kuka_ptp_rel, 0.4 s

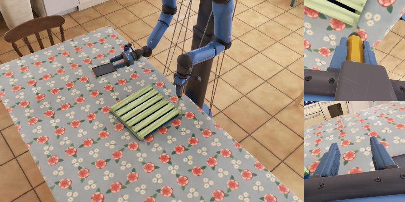R joints -21 -22 86 -108 -38 -60, 447 -209 167, 95 -25 -17, -25 -97 0, 58. L joints 6 -25 128 0 -102 -79, 275 237 195, 0 0 -100, -96 -29 0, 29. Torso joints 826. Base. Camera 1132 1090 1414, -41 -54 -74, -81 59 2

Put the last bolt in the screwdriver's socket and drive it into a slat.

R: PTP_REL {A1 -0.02, A2 -0.10, A3 0.11, A4 -0.01, A5 -0.03, A6 0.02}
L: PTP_REL {A1 0.16, A2 -0.52, A3 0.09, A4 0.00, A5 0.46, A6 -0.16}
L: GRIP(0.3)
